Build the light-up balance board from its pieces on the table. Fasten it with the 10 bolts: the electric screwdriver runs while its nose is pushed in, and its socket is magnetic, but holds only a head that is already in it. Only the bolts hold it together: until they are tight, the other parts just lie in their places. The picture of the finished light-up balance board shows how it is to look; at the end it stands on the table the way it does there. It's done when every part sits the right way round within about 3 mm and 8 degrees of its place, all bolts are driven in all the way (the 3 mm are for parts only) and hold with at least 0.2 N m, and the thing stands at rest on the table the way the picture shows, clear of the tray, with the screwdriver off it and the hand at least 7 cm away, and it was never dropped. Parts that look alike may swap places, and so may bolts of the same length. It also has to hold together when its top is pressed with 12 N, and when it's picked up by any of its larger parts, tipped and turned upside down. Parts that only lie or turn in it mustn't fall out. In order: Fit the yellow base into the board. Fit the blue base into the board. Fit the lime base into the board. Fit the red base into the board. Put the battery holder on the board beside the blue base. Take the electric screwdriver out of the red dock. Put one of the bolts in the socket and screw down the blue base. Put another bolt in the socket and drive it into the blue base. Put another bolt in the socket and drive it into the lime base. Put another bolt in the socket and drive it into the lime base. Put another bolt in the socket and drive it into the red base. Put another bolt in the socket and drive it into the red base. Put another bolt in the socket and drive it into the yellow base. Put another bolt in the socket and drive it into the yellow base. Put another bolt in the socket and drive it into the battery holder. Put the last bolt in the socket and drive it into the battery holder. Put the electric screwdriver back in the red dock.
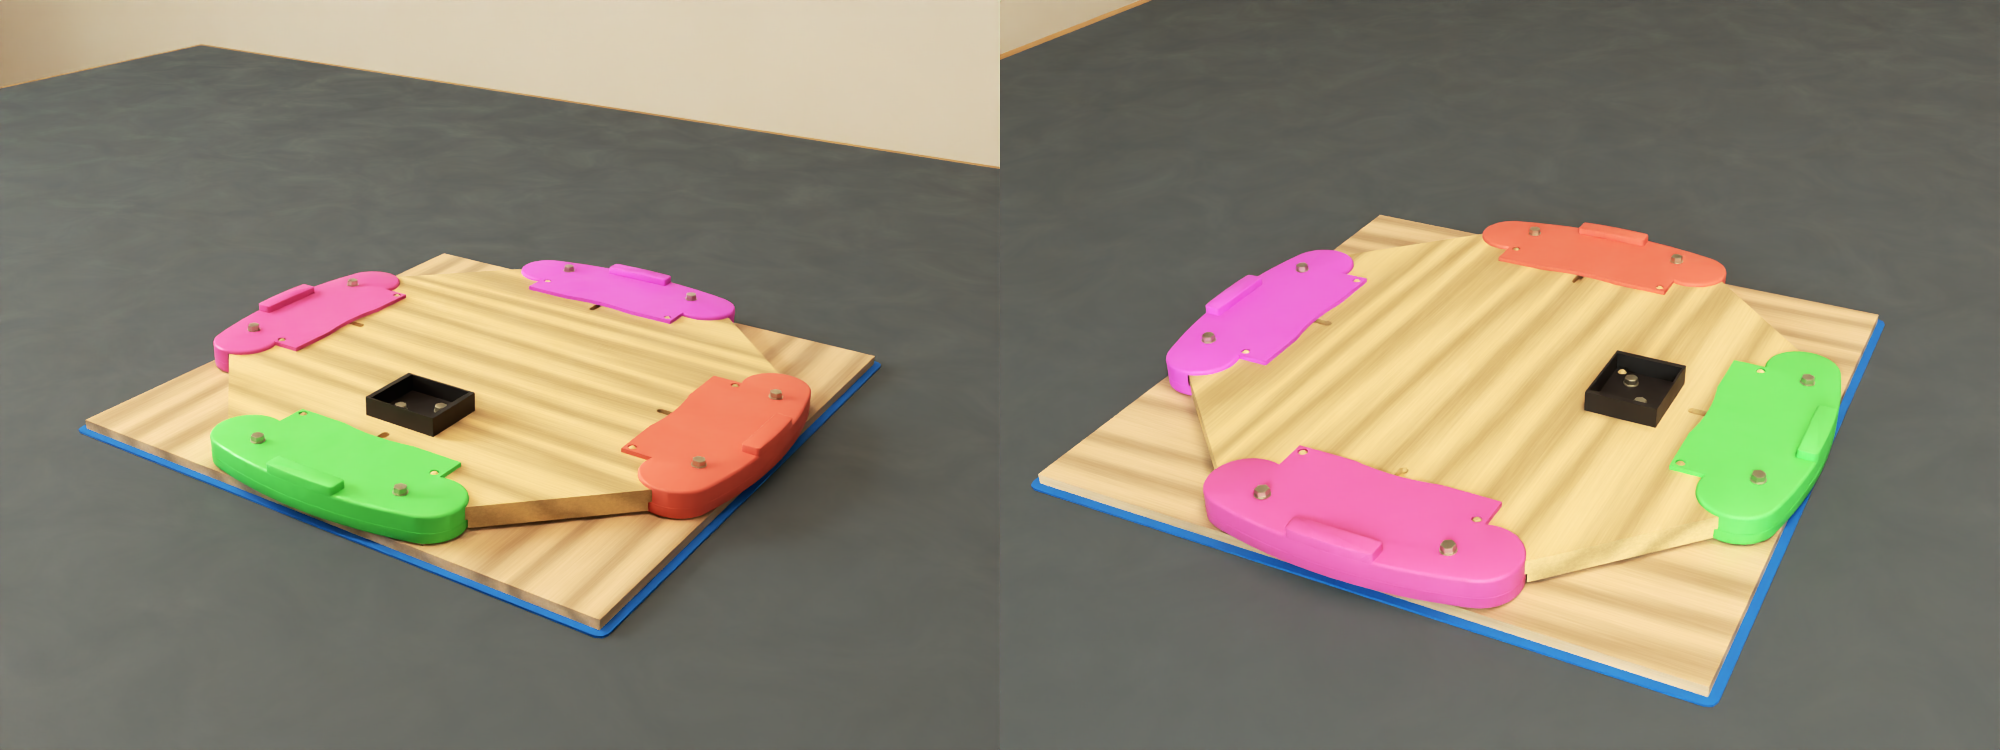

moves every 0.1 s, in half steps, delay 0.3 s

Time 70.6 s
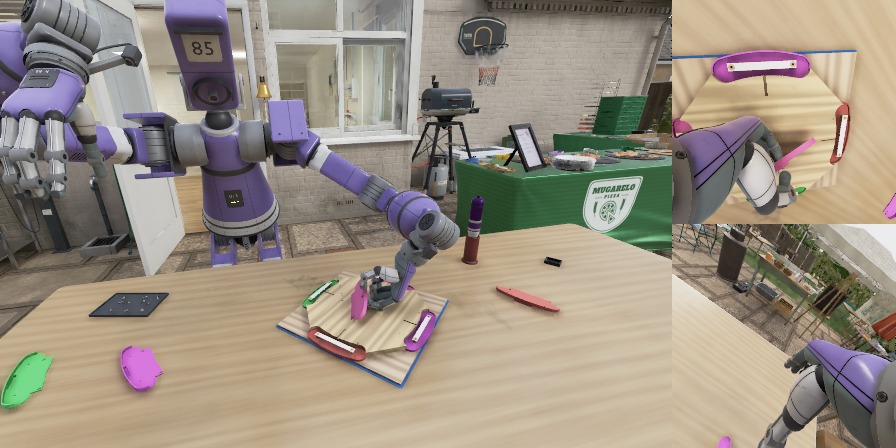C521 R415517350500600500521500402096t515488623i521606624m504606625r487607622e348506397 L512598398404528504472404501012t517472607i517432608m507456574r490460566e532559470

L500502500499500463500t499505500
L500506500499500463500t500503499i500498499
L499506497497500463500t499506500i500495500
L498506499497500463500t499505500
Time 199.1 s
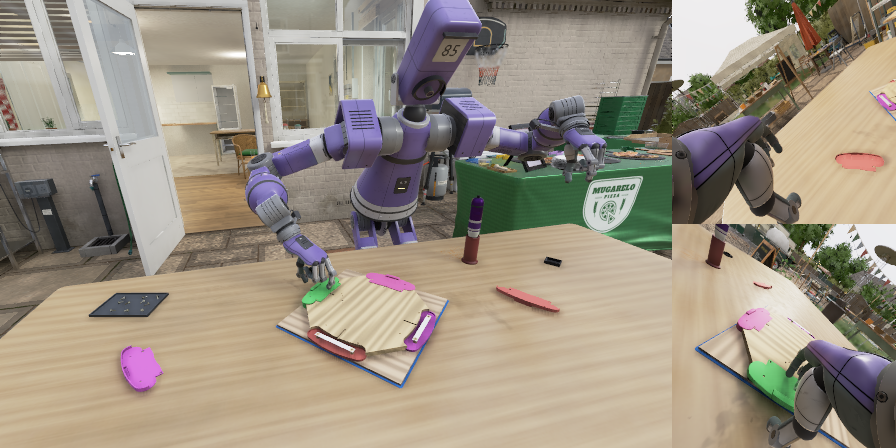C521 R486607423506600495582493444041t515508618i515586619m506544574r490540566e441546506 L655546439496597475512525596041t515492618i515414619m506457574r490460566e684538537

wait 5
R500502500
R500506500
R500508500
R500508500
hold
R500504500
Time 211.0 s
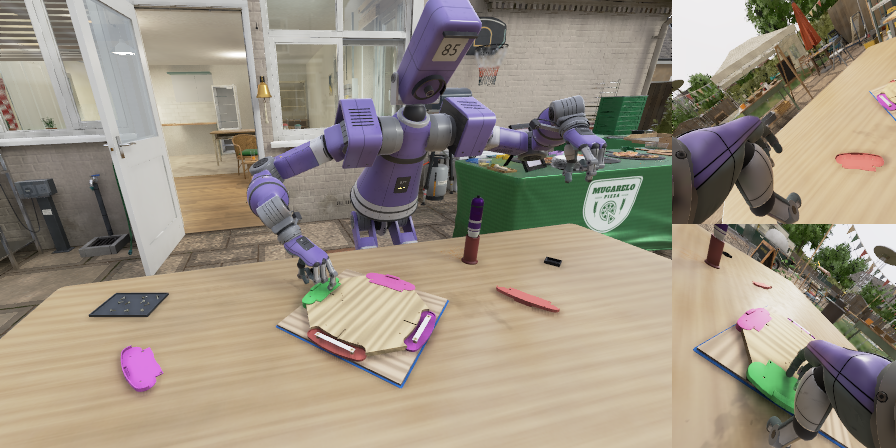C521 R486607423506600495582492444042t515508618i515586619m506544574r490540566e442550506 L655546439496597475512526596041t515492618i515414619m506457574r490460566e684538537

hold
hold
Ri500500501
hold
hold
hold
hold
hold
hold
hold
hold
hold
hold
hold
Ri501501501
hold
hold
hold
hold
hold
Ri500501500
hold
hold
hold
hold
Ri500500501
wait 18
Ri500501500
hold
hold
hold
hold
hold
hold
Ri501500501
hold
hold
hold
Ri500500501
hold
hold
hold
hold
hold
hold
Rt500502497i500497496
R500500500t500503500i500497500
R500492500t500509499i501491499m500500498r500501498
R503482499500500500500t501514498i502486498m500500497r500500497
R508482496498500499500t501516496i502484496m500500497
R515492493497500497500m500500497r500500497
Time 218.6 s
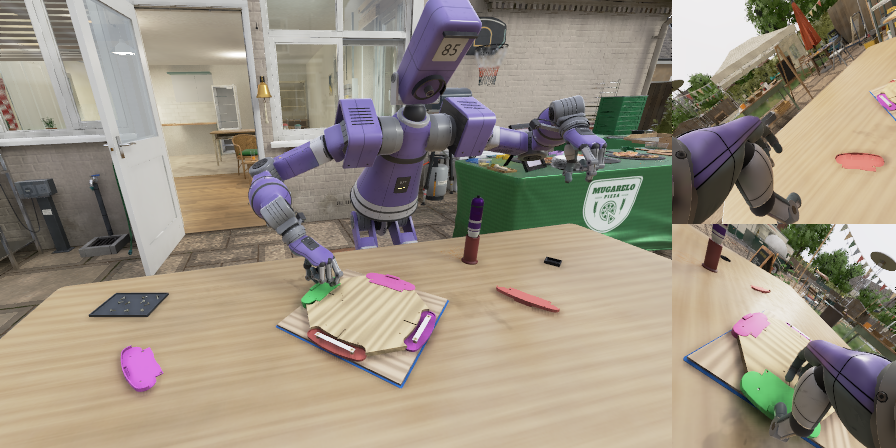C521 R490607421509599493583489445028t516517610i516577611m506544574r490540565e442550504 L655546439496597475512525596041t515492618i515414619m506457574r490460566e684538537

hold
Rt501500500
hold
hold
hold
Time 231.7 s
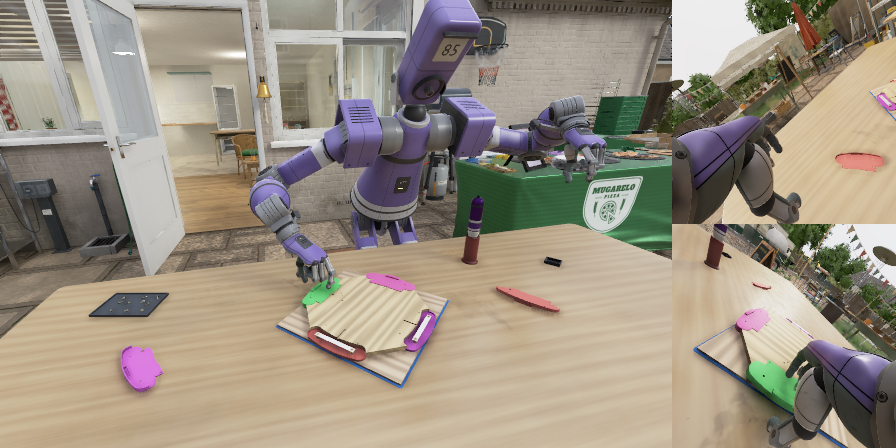C521 R485606423506600495582492444041t515508618i515585619m506543573r490540565e446557508 L655546439496597475512526596041t515492618i515414619m506457574r490460566e684538537

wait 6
R500502500
R500504500
R500508500
R500508500
R500508500
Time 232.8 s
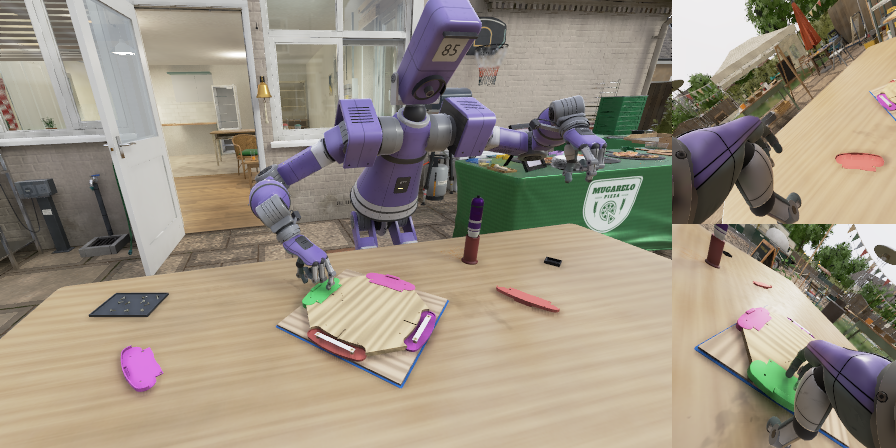C521 R485607423506600495582492444041t515508618i515585619m506544574r490540566e446557508 L655546439496597475512525596041t515492618i515414619m506457574r490460566e684538537

Ri500501500
R499504502
hold
hold
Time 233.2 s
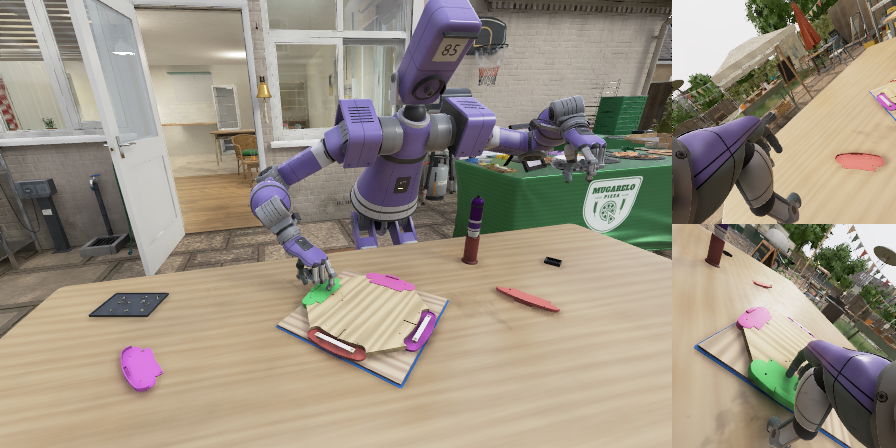C521 R486608423506600494582492444041t515508618i515585619m506544574r490540566e446557508 L655546439496597475513526596041t515492618i515414619m506457574r490460566e684538537

hold
hold
Re504508500
hold
Ri501501501
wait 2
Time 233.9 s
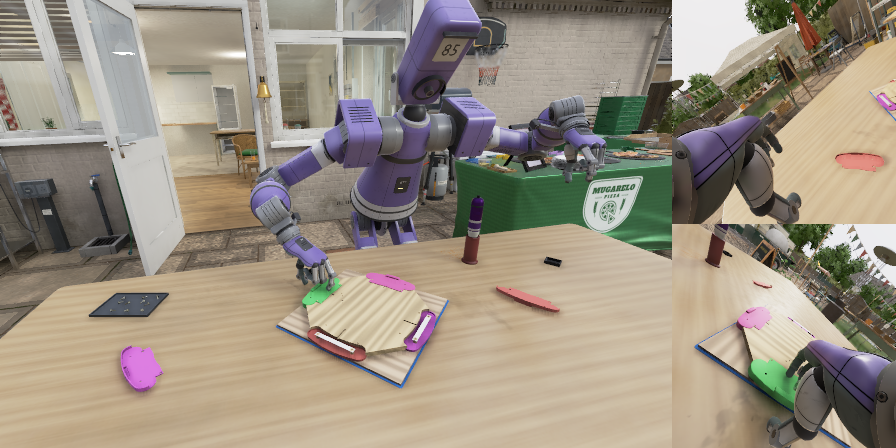C521 R486608423506600495582492444042t515508618i515585618m506544574r490540566e447558508 L655546439496597475512526596041t515492618i515414619m506457574r490460566e684538537

R501504498
R501504496i500501500
hold
R502504501
R503504503
R500504504
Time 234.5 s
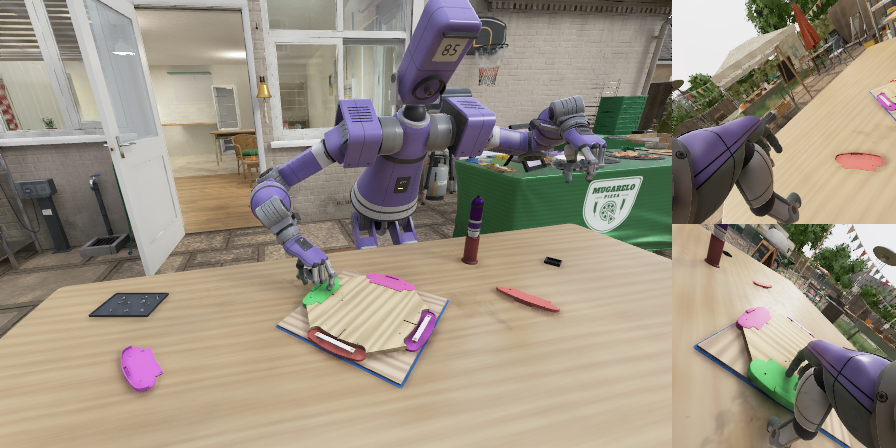C521 R486608423506600495582492444041t515508618i516585619m506544574r490540566e447558508 L655546439496597475512526596041t515492618i515414619m506457574r490460566e684538537

R498504506
R494504504
R495504502
R497504497
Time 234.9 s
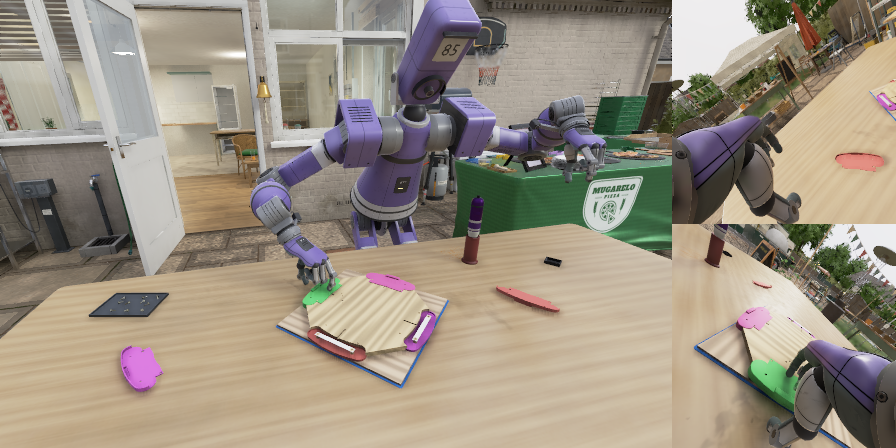C521 R486608423506600495582492444042t515508618i515586618m506544574r490540566e447558508 L655546439496597475512526596041t515492618i515414619m506457574r490460566e684538537

R498504495
R500504494i500498501
R503504497i500498501
R504504500i499498501
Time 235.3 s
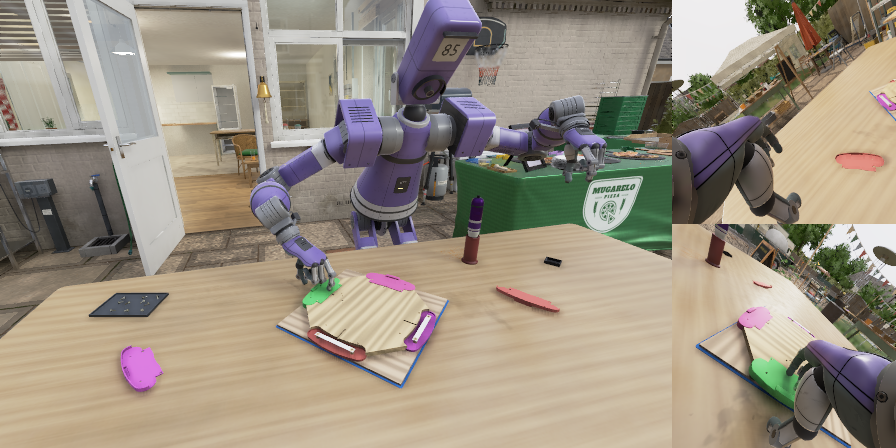C521 R485608423506600495582492444043t515508618i515588619m506544574r490540566e447558508 L655546439496597475512526596041t515492618i515414619m506457574r490460566e684538537

R503504503i499499500
R503506503
hold
hold
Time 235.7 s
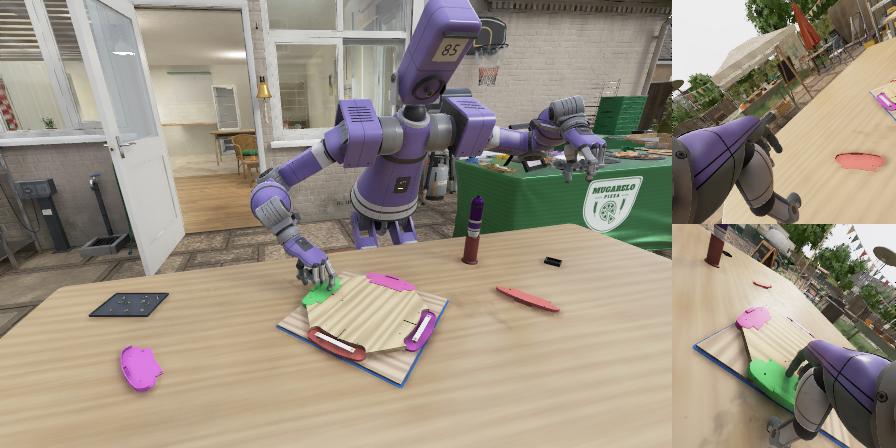C521 R486607423506600494582492444041t515508618i515585619m506544574r490540566e447558508 L655546439496597475512526596041t515492618i515414619m506457574r490460566e684538537

R499504502i501501501
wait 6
Ri501501501
hold
Ri501501500
hold
hold
hold
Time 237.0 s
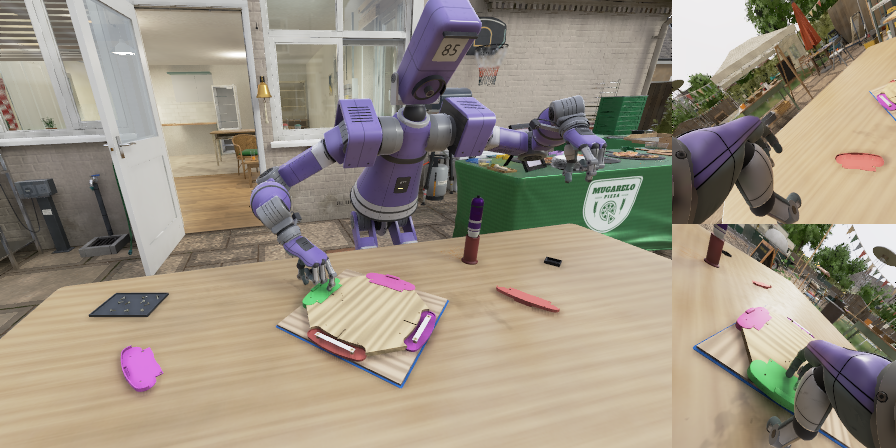C521 R486608423506600494582492444042t515508618i515586619m506544574r490540566e447558508 L655546439496597475512526596041t515492618i515414619m506457574r490460566e684538537

hold
hold
hold
hold
hold
hold
hold
hold
hold
hold
Ri501500501
hold
hold
hold
hold
hold
hold
hold
hold
Ri500500501
hold
hold
hold
Ri500501500
hold
hold
hold
hold
hold
hold
hold
hold
hold
hold
hold
hold
hold
Ri501500500
hold
hold
hold
hold
hold
hold
hold
Ri500500501
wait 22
Ri501500500
hold
hold
hold
hold
hold
hold
hold
hold
Ri500500501
hold
hold
hold
hold
hold
hold
hold
hold
hold
hold
hold
hold
hold
hold
hold
hold
hold
hold
hold
hold
Ri501500500
hold
hold
hold
hold
hold
hold
Ri500500501
hold
R501498503
R501490503
R500476500
R499462497t500501499i500499499
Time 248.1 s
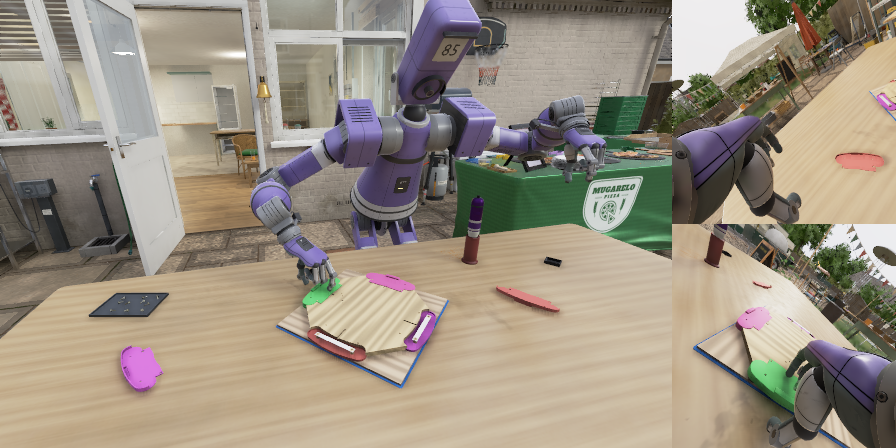C521 R486607423506600495582492444042t515508618i515586619m506544574r490540566e447558508 L655546439496597475512526596041t515492618i515414619m506457574r490460566e684538537

R503454499t500506490i500493490
R509452499500498500500t501511489i501489489
R525462496502494501500t501511491i501490491
R545476493501488503500t502510496i502491497
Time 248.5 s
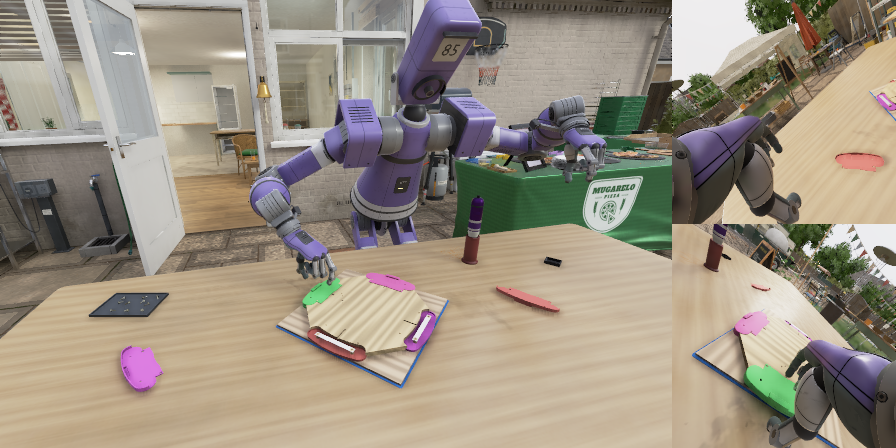C521 R486602423506600495582492444040t515509617i515585619m506544574r490540566e446557508 L655546439496597475512526596041t515492618i515414619m506457574r490460566e684538537

R566490490501482503500t501509499i501491499
R580498487499478502500t501509500i501488500
R582502486500476500500t501506500i501495500
R578502486500476500500t501504500i501495500
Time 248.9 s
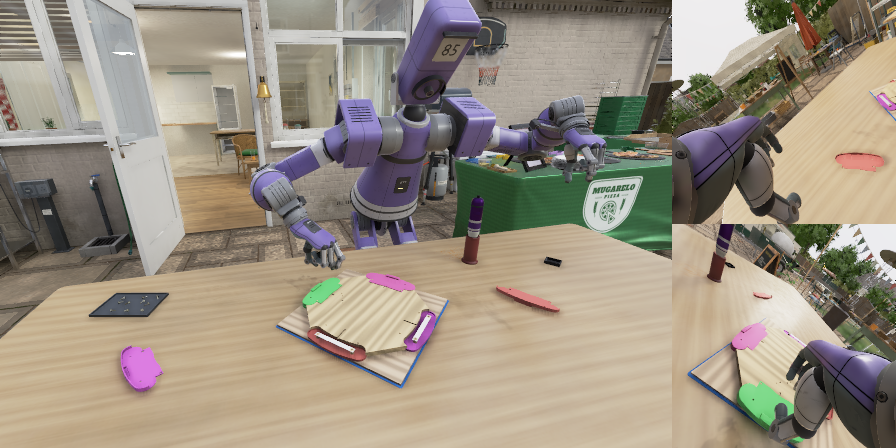C521 R493595422505600496585494448021t517522607i517572608m506544574r490540566e444554504 L655546439496597475512525596041t515492618i515414619m506457574r490460566e684538537

R573500487500478500500t500503500i500499500
R566500489500482500500t499497499i500495498m500500499
R562502489500484500500t500501498i501491497m500500497r500500497e519518445
R562504489500484500500t501505496i502489495
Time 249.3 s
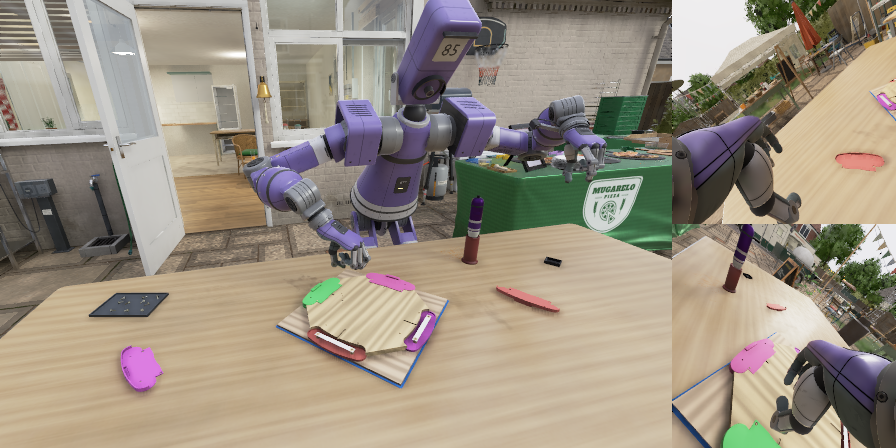C521 R509595420504600497593495464009t518530607i518563608m506544574r490540566e442547490 L655546439496597475512525596041t515492618i515414619m506457574r490460566e684538537

R566506489500482500500t501507497m500500497
R570504490500480500500t501506498i501497499m500500497r500500497
R576504490500478500500t500499503i499508504m500500502r500500503
R581504488499478502500i498509504m500500502
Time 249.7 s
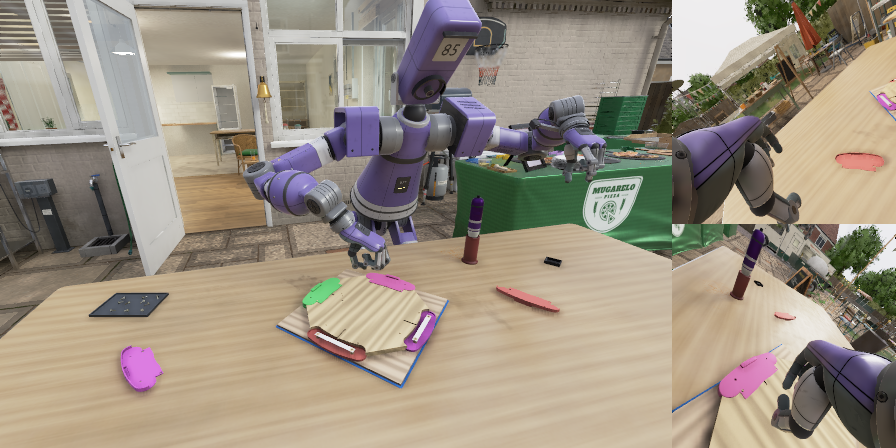C521 R524596417503600498597497477000t518534604i520553604m507544571r490540563e447552474 L655546439496597475513525596041t515492618i515414619m506457574r490460566e684538537

R588504486499476502500
R591504485499476502500m500500502
R595506486499474502500
R601506487499472502500
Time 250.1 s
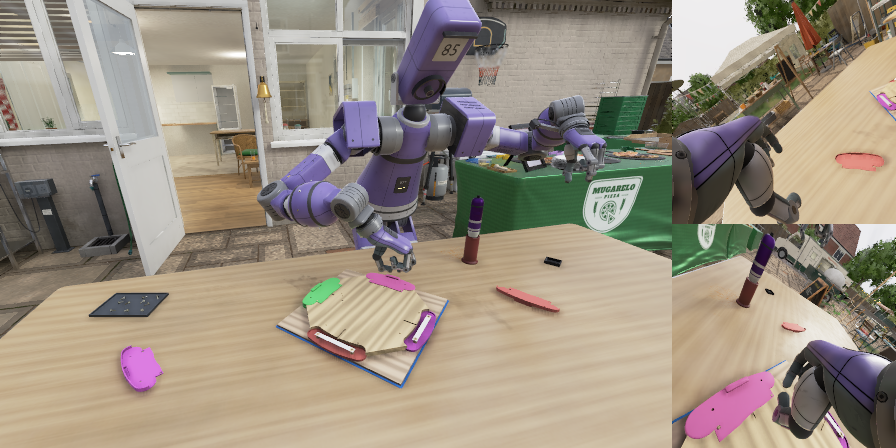C521 R540597415502600499600498492003t518533606i518560607m507544572r490540565e461564462 L655546439496597475512525596041t515492618i515414619m506457574r490460566e684538537

R604506486499472502500m500500501
R599508486499472502500
R600508484499472502500
R601506482499472502500
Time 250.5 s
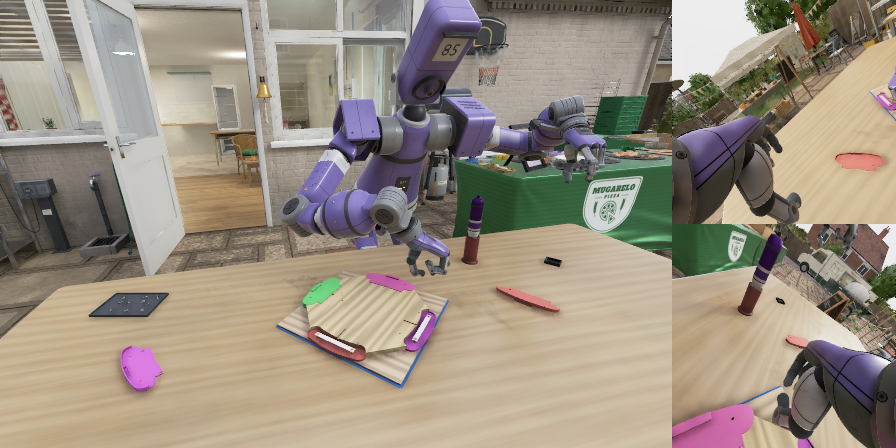C521 R560599412501600499599499512004t518533607i518561607m507543574r490540566e480570449 L655546439496597475512525596041t515492618i515414619m506457574r490460566e684538537

R607504482497472501500
R607504482497472501500
R602506485499472502500
R599506486499472502500
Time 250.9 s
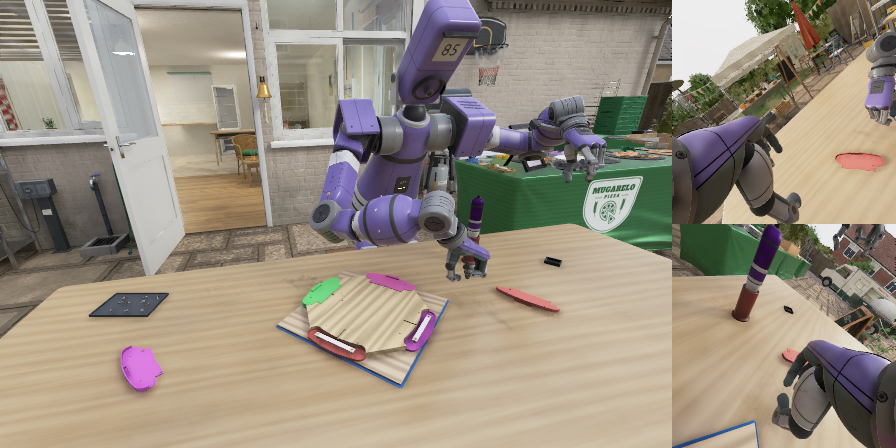C521 R582600409499600499595501532004t518533607i518561607m507543574r490540566e502569439 L655546439496597475512525596041t515492618i515414619m506457574r490460566e684538537

R595506486497474501500
R592504488497476501500
R576504490497480501500e593448492
R553502494498486499500
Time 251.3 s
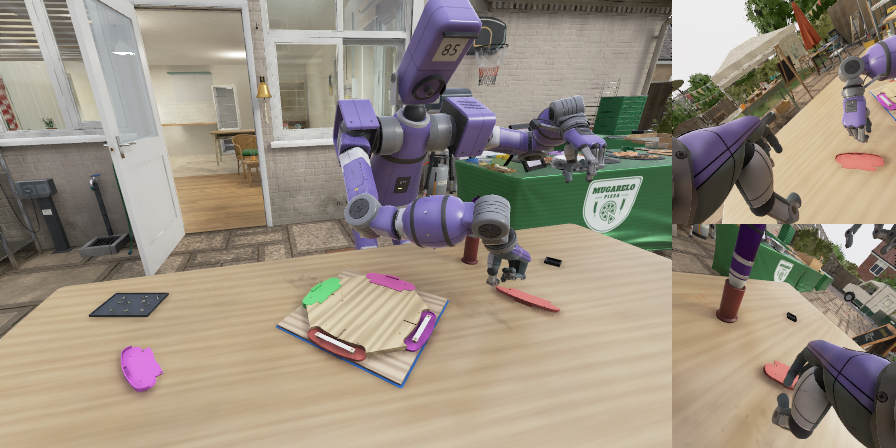C521 R602601406498600499586503551004t518533607i518561607m507543574r490540566e526563433 L655546439496597475512525596041t515492618i515414619m506457574r490460566e684538537

R526500495498492499500e529472496
R509500499
hold
hold
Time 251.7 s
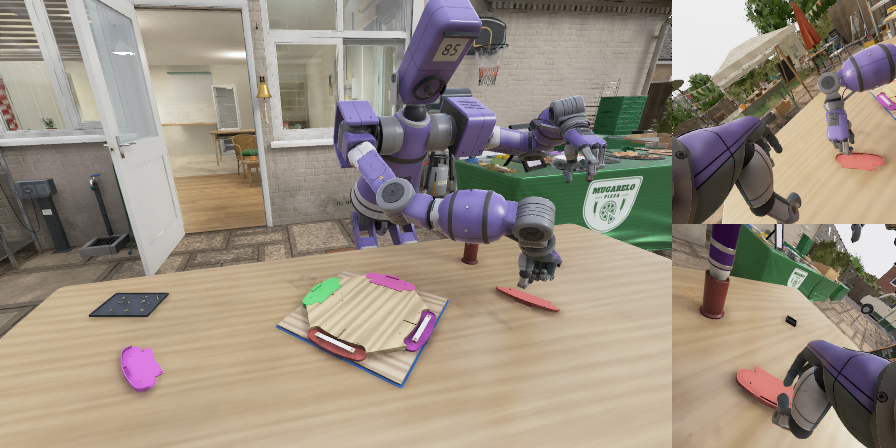C521 R614602405497600498580503560004t518533607i518561607m507543574r490540566e540554433 L655546439496597475512525596041t515492618i515414619m506457574r490460566e684538537

R500500500
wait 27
R498502499
R495510502e489500496
R489520507501498498500
R484532509e477510498
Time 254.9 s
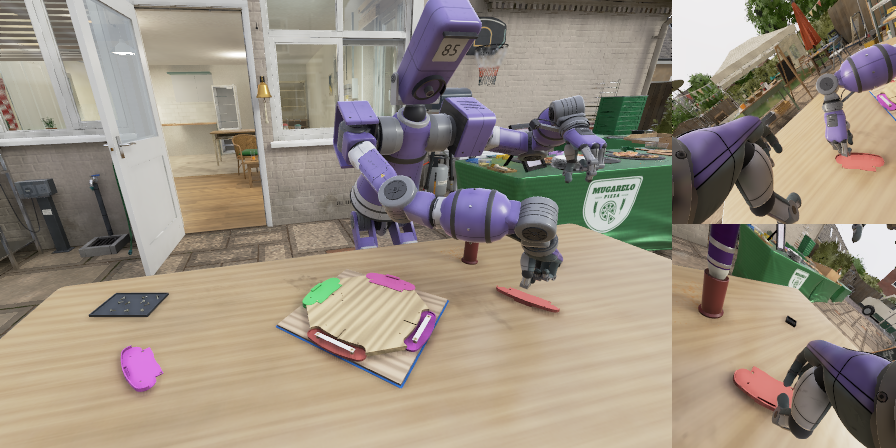C521 R614602405497600497580504560004t518533607i518561607m507543574r490540566e540554432 L655546439496597475512525596041t515492618i515414619m506457574r490460566e684538537

R483540511501498498500
R489538507501498498500
R496528505
R499514502
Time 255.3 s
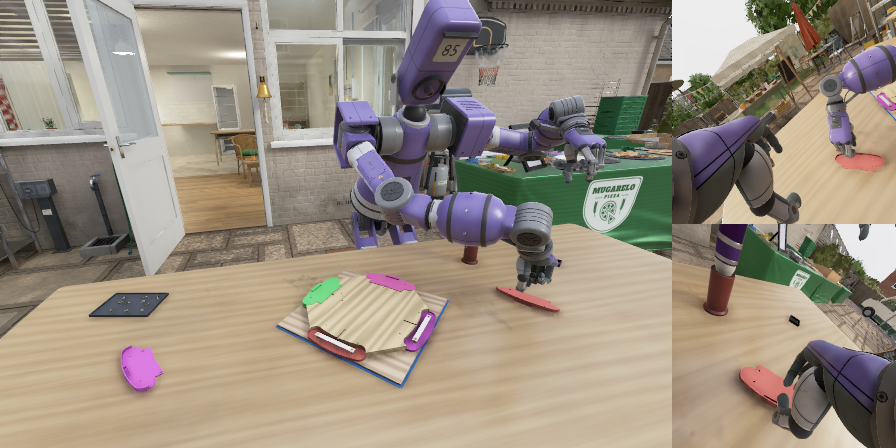C521 R612607406498600498579503561004t518533607i518561607m507543574r490540566e536556432 L655546439496597475512526596041t515492618i515414619m506457574r490460566e684538537

R497506501
hold
hold
hold
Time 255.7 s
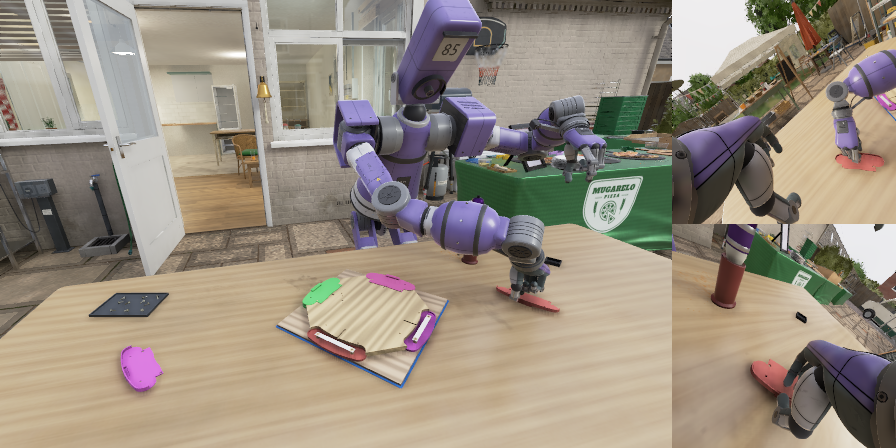C521 R611611407499600498579502562004t518533607i518561607m507543574r490540566e536557433 L655546439496597475512525596041t515492618i515414619m506457574r490460566e683538537

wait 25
R500506500500502500500
R501512498499504502500
R498516499
R500512500500502500500
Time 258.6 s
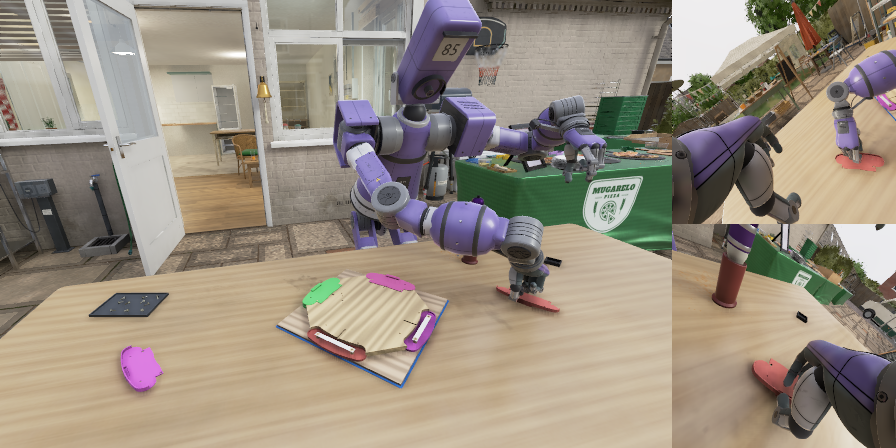C521 R611612407499600498579502561004t518533607i518561607m507543574r490540566e536558433 L655546439496597475512525596041t515492618i515414619m506457574r490460566e683538537

R500508500
Ri500500501
R498506499i500500502
hold
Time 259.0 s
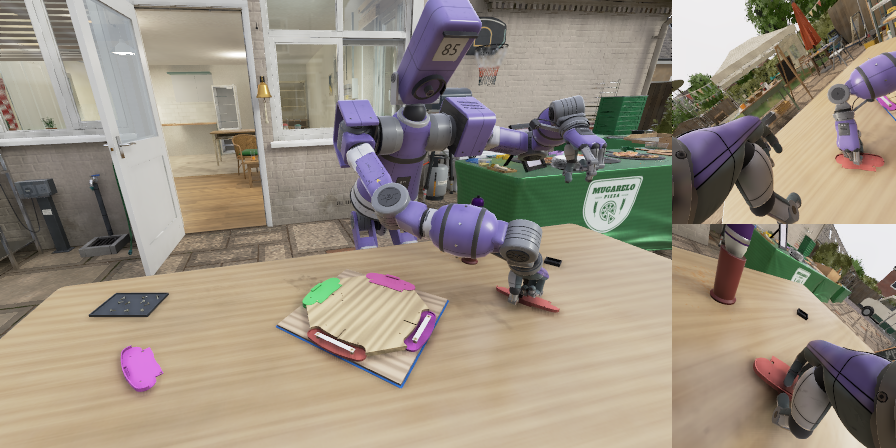C521 R611614407499600498580502560004t518533607i518560606m507543574r490540566e536558434 L655546439496597475512526596041t515492618i515414619m506457574r490460566e683538537

hold
Ri499501503
Re507514509
Ri499502503
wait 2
Ri499503503
